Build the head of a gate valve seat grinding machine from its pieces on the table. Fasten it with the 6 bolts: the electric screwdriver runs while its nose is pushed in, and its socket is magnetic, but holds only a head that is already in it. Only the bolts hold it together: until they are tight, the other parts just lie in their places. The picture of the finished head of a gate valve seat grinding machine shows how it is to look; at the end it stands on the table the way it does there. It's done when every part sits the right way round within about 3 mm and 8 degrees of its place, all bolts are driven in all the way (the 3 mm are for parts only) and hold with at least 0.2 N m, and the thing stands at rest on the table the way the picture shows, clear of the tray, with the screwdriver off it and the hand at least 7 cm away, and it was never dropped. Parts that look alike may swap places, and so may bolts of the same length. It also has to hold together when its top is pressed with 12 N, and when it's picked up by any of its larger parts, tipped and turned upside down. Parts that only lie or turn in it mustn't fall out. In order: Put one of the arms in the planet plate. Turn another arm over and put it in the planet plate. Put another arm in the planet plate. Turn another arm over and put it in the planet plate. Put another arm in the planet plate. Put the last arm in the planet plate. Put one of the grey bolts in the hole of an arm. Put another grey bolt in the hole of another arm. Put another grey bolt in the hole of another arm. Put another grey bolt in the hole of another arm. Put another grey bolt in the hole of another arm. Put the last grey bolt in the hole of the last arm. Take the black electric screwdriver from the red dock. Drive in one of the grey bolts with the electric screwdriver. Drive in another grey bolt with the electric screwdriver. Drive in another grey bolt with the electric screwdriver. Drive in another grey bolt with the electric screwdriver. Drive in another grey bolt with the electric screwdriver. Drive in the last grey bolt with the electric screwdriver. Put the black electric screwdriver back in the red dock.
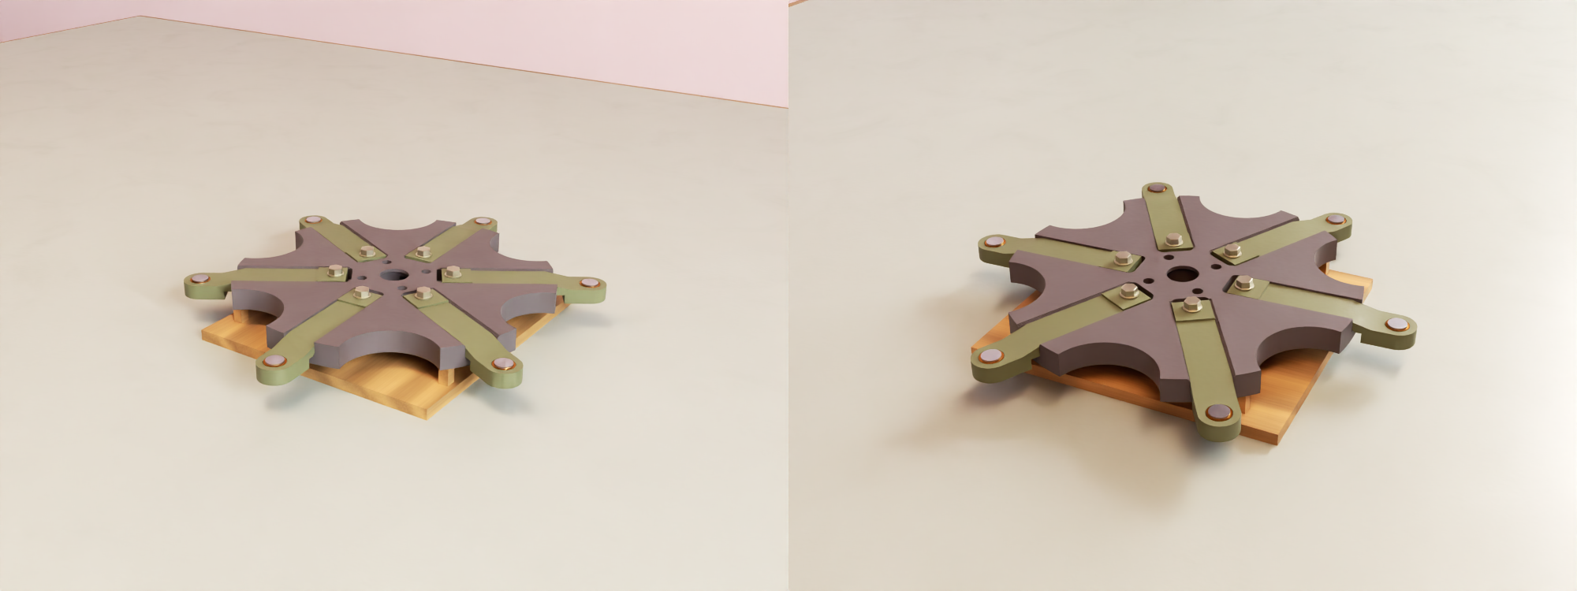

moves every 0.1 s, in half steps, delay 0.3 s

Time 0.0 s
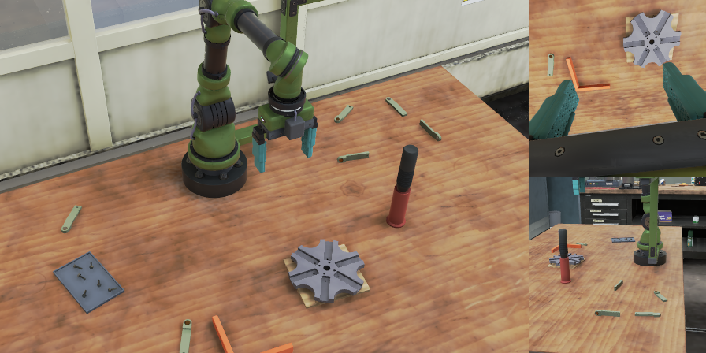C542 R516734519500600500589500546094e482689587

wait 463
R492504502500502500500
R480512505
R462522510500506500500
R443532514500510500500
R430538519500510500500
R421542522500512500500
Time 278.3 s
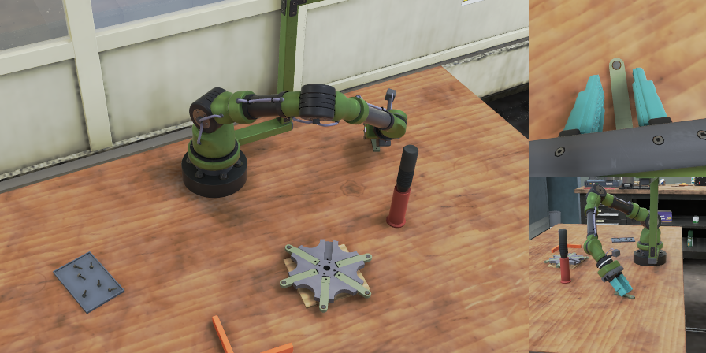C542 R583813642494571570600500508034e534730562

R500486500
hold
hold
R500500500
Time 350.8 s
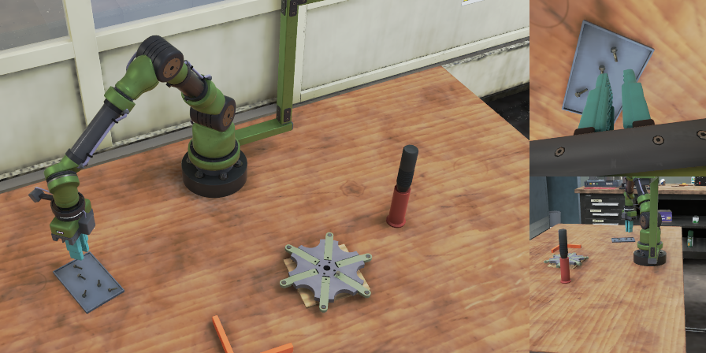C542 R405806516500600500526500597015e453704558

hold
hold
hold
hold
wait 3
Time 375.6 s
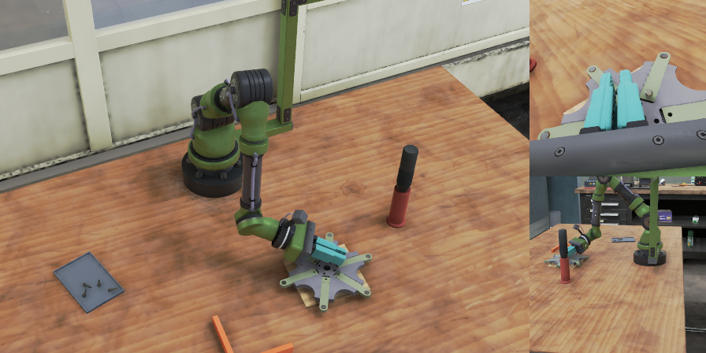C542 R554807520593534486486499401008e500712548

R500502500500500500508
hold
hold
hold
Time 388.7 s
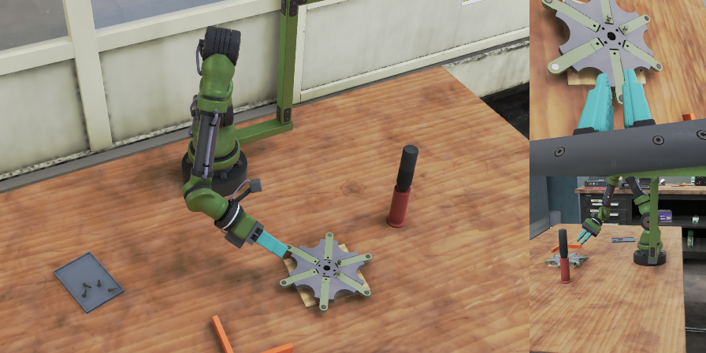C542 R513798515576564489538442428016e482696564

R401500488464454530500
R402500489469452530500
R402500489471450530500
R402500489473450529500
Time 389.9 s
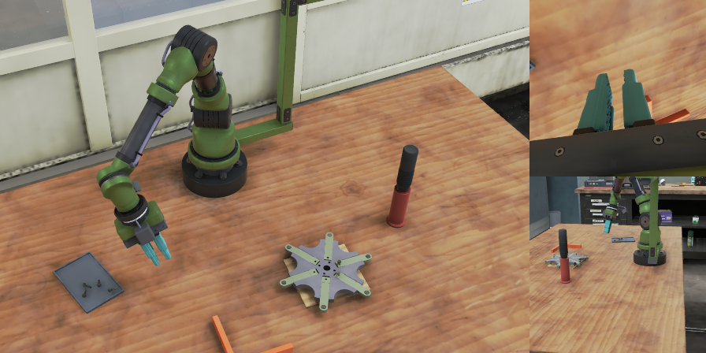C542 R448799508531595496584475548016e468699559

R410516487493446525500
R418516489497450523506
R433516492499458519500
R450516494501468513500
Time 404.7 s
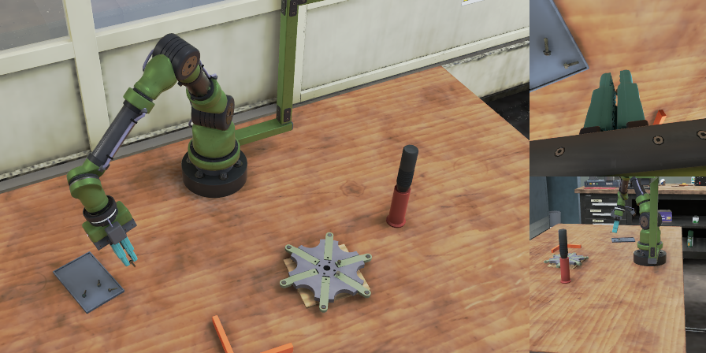C542 R444799510537592493585469543008e464699560

R610486506527552471500
R609488505530550471500
R608490503533548469500
R607492501536548470500
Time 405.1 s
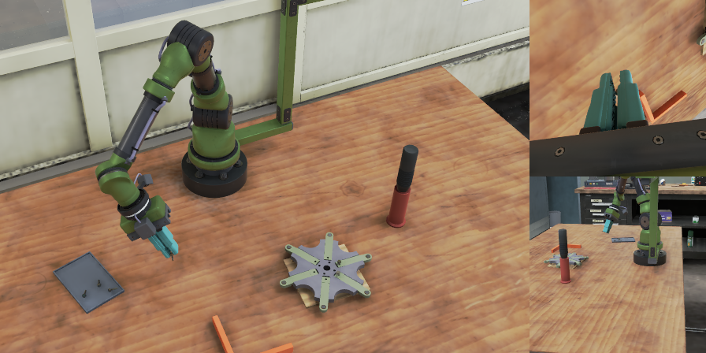C542 R468795512553584491584446499008e470696565

R607494501536546470500
R606494499536544470500
R602496497539542471500e531506489
R599498496542540469500
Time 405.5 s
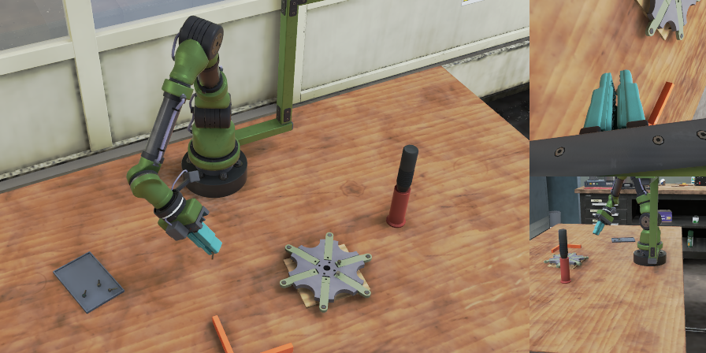C542 R488794513566575490567436462008e475695567

R598502494544538468500
R597504493545536470500
R593510493548534470500
R590514492547532469500
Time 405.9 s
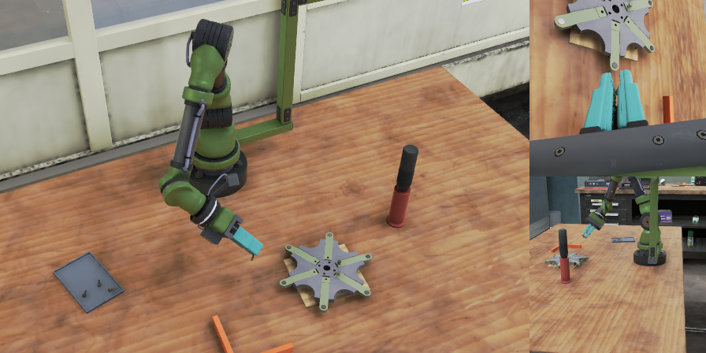C542 R510793512578562488535442426008e482697563

R586518492547530469500
R578520495544526472500
R564520495538520478500
R550522494530514480500
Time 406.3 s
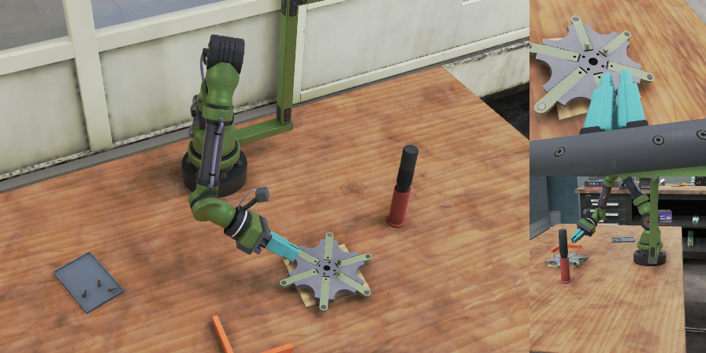C542 R530796510587547487503468405008e489702556

R536526495522510485500
R523526496514506492500
R511526498
R502522499
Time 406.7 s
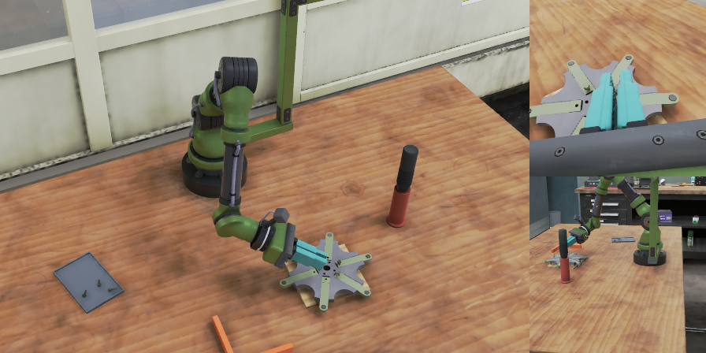C542 R544800509592536486487495401008e494710548

hold
hold
R498500501
hold
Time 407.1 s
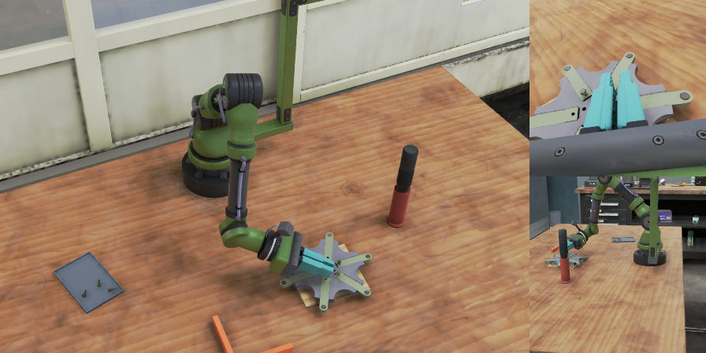C542 R546805509593534486485500401008e495713545

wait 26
R500502500
R499504498
R499506498
hold
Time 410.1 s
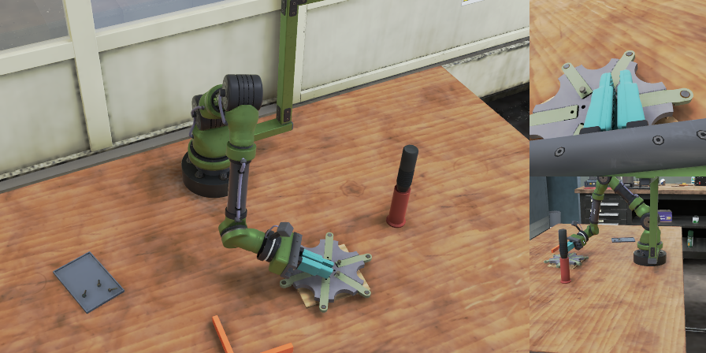C542 R545805509593534486485500401008e495713545

R500504500
R500504500
hold
hold
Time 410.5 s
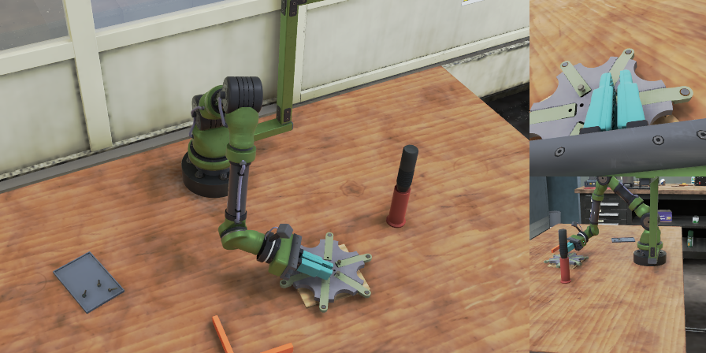C542 R545806509593534486485500401008e495714544

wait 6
R500502500
R500504500
R500504500
R498504501500500500515
R498502501500500500508
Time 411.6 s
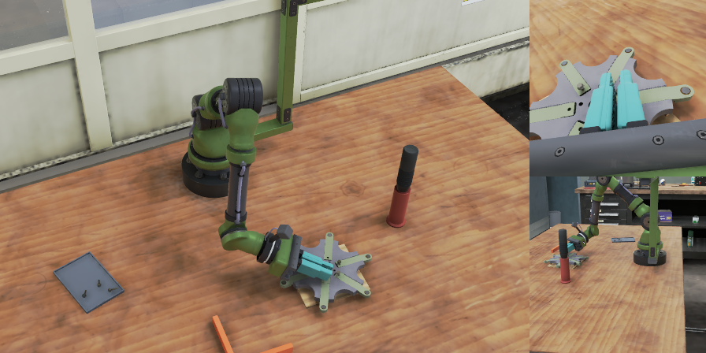C542 R545807509593534486485500401008e495714544

hold
hold
hold
hold
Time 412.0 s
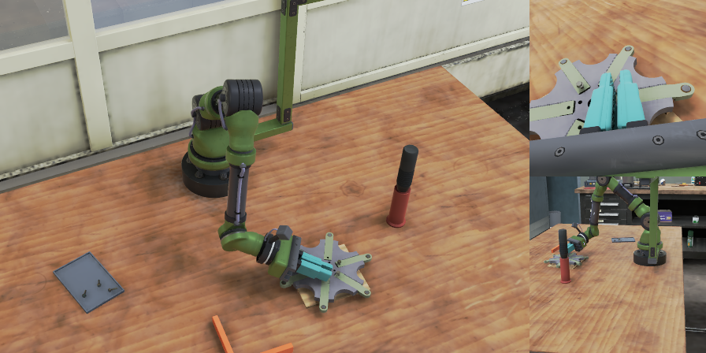C542 R545808509593534486485500401016e495715544

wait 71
R500496500
R500484500
R496472500
R487468501504502502500
R472470500508504507500
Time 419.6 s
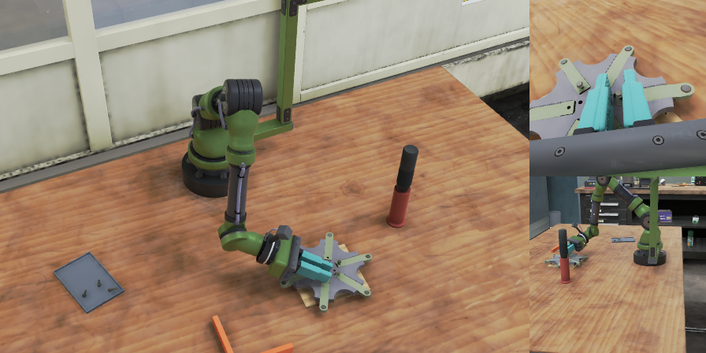C542 R545807509593534486485500401016e495714544

R451478498514506513500
R430486499521506516500
R414492499524510518500
R408494500525512523500
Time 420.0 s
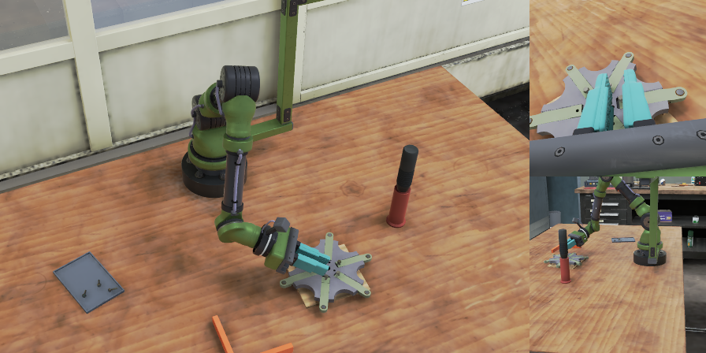C542 R541800509591538486483503401016e492707551

R406496501525512523500
R403496500525514523500
R403498500525516523500
R405498499523516524500
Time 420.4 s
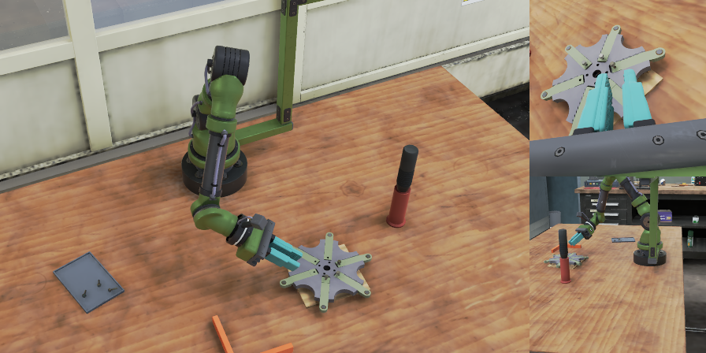C542 R519798509582556487473519406016e487701557

R404500497523516524500
R404500497523518524500
R404500497521518525500
R402500498518520524500e501502497
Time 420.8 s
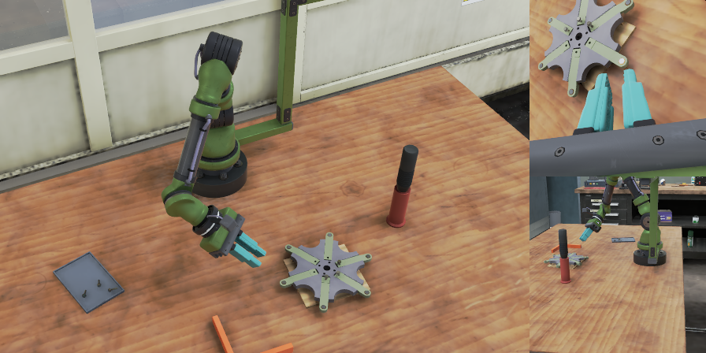C542 R501798509571569489459528413016e483699560

R403502500518520524500
R405502499518520524500
R404502497517522525500
R405502499514522524503
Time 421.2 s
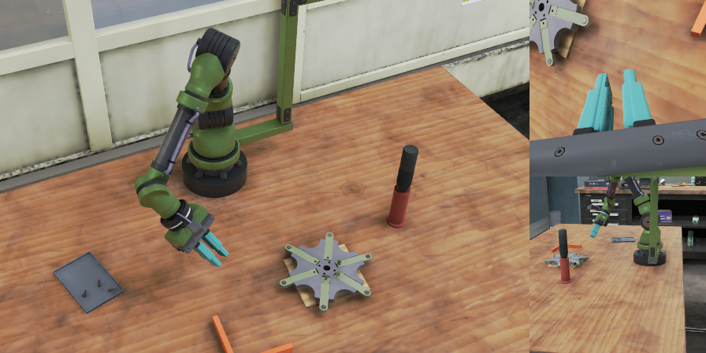C542 R480798509556582491442532425016e483699559

R405504499514524524500
R402506498514524524500
R402510498512524525500
R403512500510524526496
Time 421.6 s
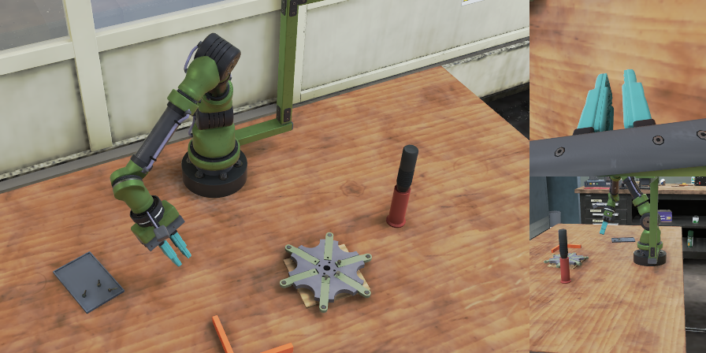C542 R459798509540592494425528440016e482701556

R405516499509524527500
R409518499508524526500
R414518499507524524506
R423518498506520522500
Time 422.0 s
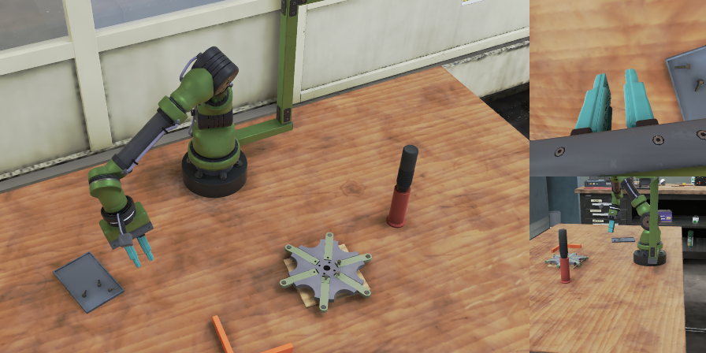C542 R438801508521598497411518457019e481707549

R443516498503516517500
R461516500500510512500
R479516500500506507500
R494514501
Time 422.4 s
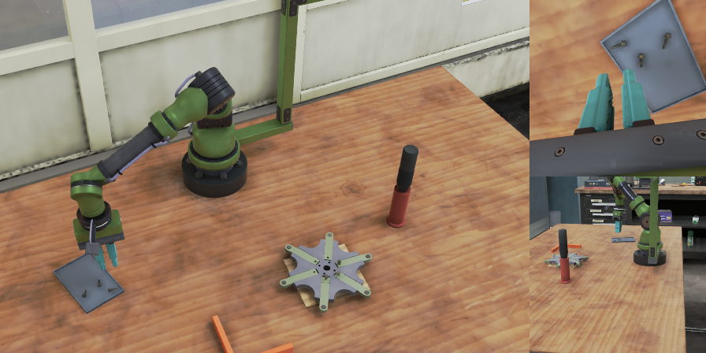C542 R419805508503600500403503474015e479713541

hold
hold
hold
hold
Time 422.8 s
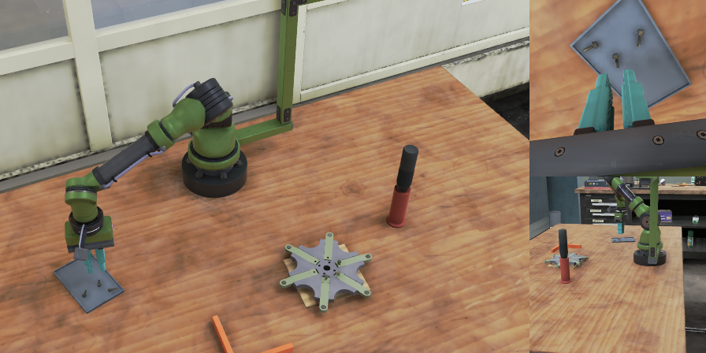C542 R417807508500600500403500477015e479715540

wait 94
R499500498500500500503
R500506496
R500516493
R500526488
R501532486500500500496
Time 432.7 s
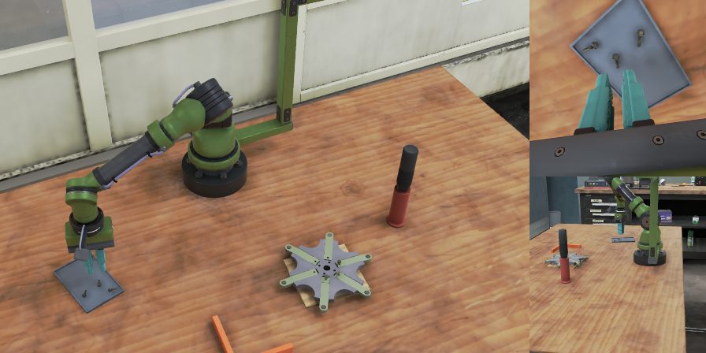C542 R417808508500600500403500477015e479716540

R501530486
R501524490
R500518496
R501516497
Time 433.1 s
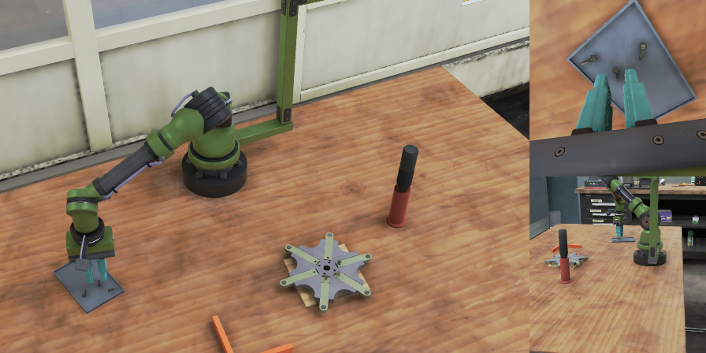C542 R417814505500600500403500476014e478720536

R500514500
R500512500
R500508500
hold
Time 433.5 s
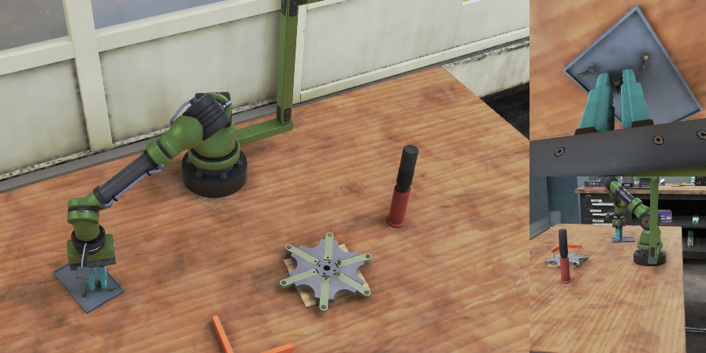C542 R417818504500600500403500476014e477722535

hold
R500500500500500500486
hold
hold
hold
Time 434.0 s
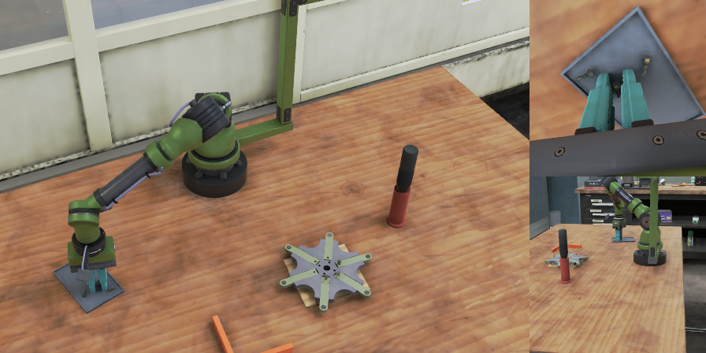C542 R417819504500600499403500477014e477722535

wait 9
R497498499
hold
R497498499
R497502499500500500515
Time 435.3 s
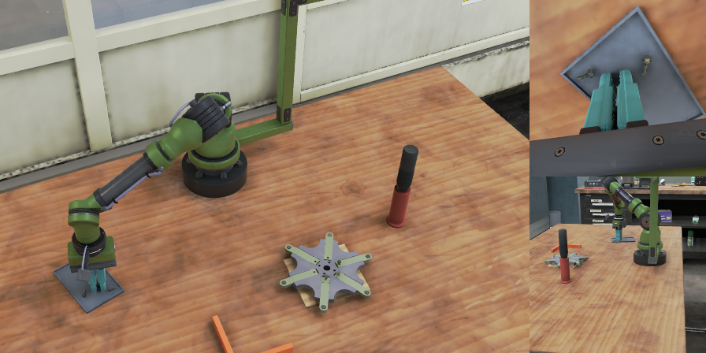C542 R417819504500600499403500476008e477722535

R497502499500500500507
hold
hold
hold
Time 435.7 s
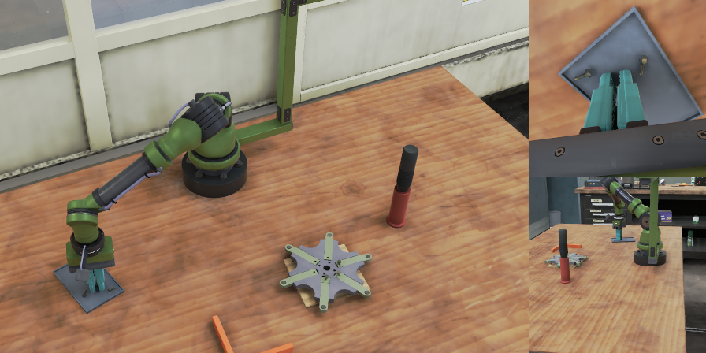C542 R416819504500600500403500477016e477722534

hold
hold
R501500495505500501500
R502498487513500502500
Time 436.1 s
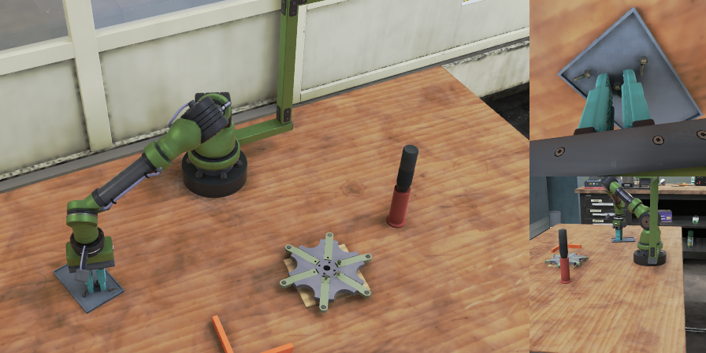C542 R416819504500600499403500477015e477722534

R502500487514500504500
R500502493508500502500
R502504496
R501504497503500501500
hold
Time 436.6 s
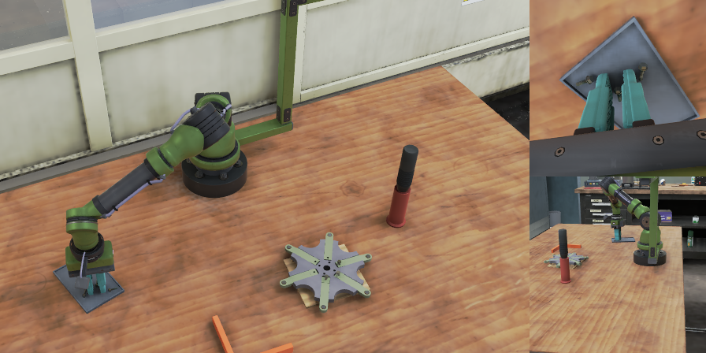C542 R417818502498600507403500476015e478726532

R502504499500500500485
hold
hold
hold
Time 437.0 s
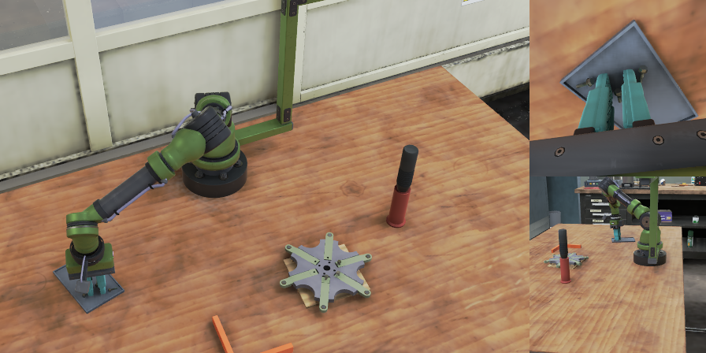C542 R417818502498600509403500476015e478727532

hold
hold
hold
hold
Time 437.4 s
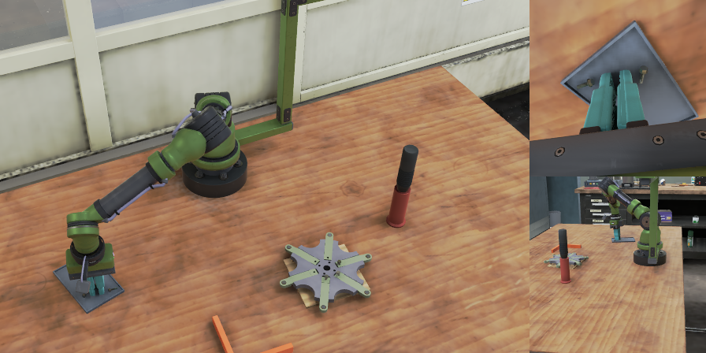C542 R417818502498600509403500476008e478727532

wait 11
R500502500
R500492500
R503480501
R513468502498496497500
R528464505497492490500
R548460507498488485500
R565458509498484480500
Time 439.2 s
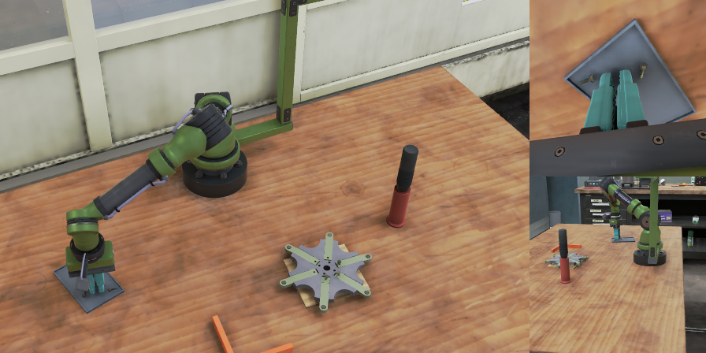C542 R419814502500600507403501475008e479724533

R579456510493480476500
R588456512491478473500
R590458513491478473500
R593460514491478473500
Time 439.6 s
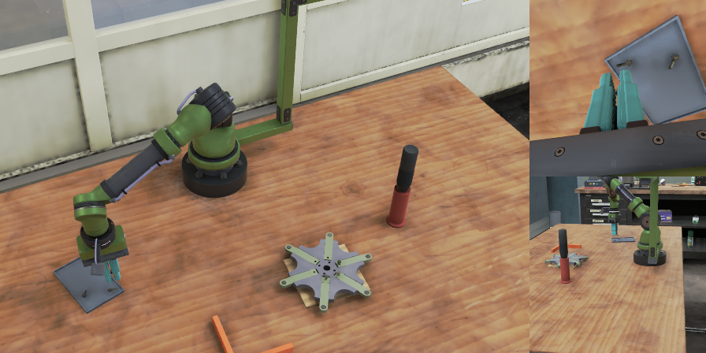C542 R431806504511599505408512464008e481714541

R596466514490476474500
R596470514488478475500
R599476515487478473500
R599482515485478474500
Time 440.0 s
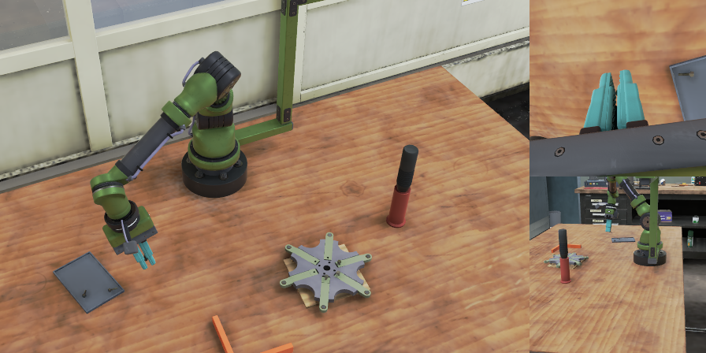C542 R451797507530595501419526448008e483704552

R595486517483480475500
R595488517483480475500
R595490517483480475500
R594492515482480476500
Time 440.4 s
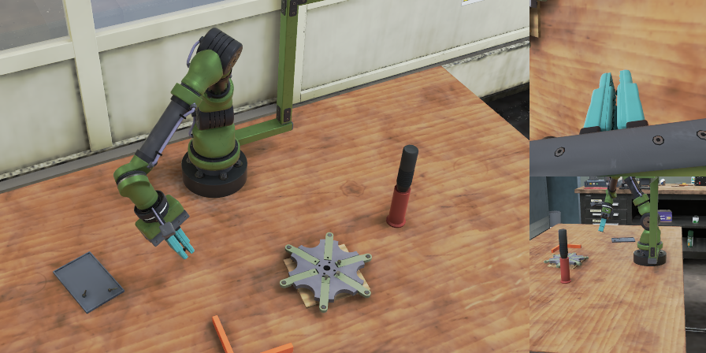C542 R472793510547588497434533432008e483697562

R592496516482482476500
R592500516482484476500
R595502517479484475500
R595502517477484476500
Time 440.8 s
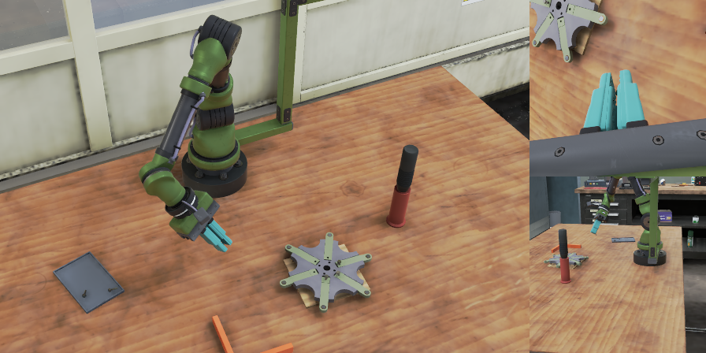C542 R493791514563577494451533419008e483695568

R592504519477484476500
R591508517477486476500
R590512516475488477500e528514480
R589516518476488479500
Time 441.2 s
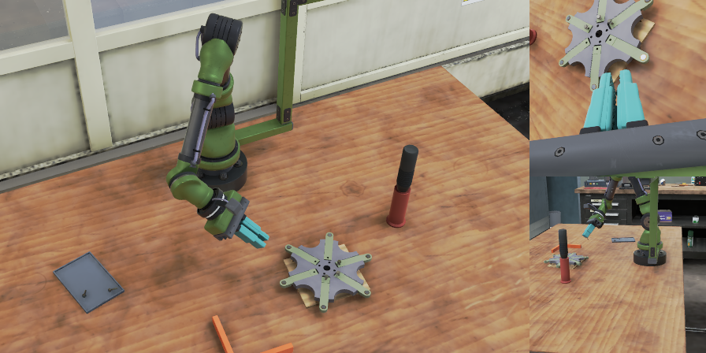C542 R513792517577564491467526409008e485695568

R586520518474488478500
R583522517474490478500
R571522515477492481500
R558522513482494485500
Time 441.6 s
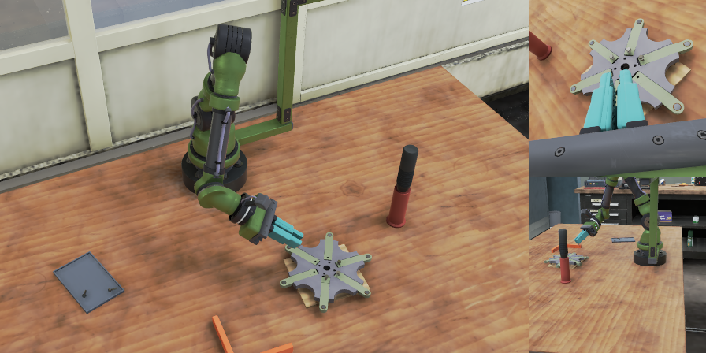C542 R532795521587548488479513403008e491699563

R543524510487496489500
R529526506491498492500
R515526503
R505524501
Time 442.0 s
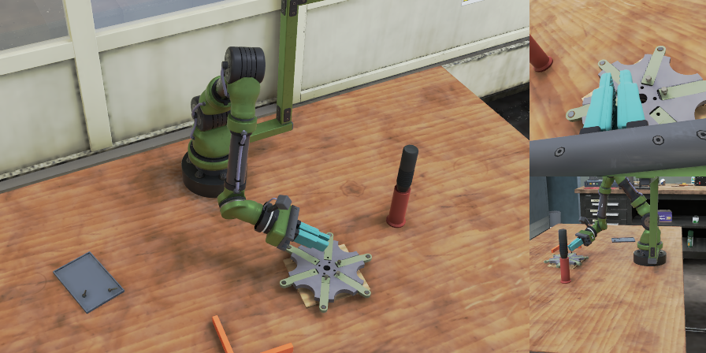C542 R546801524592536486485502401008e497706554

R500514500
hold
hold
hold
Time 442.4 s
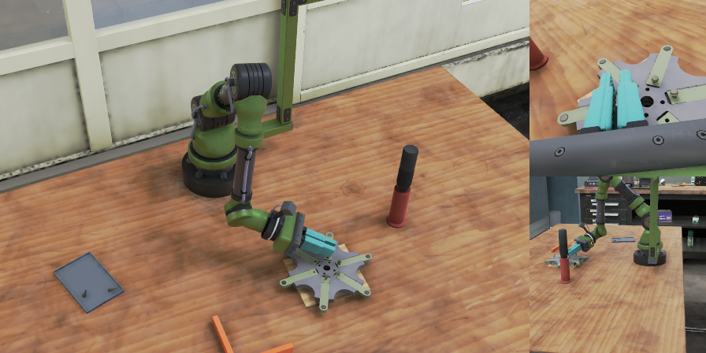C542 R548805524593534486485500401008e499710550

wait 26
R498500501
R498502504
hold
hold
hold
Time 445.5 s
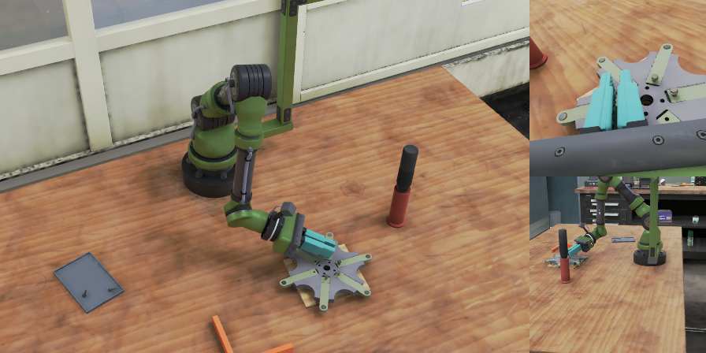C542 R547805524593534486485500401008e499710550

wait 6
R498502501
R498504501
R500504500
R500504500
R500504500
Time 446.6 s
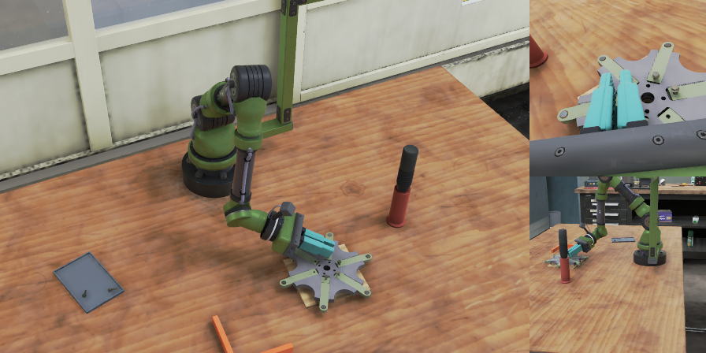C542 R547806525593534486485500401008e499711549

R500504500
hold
R500502500
hold
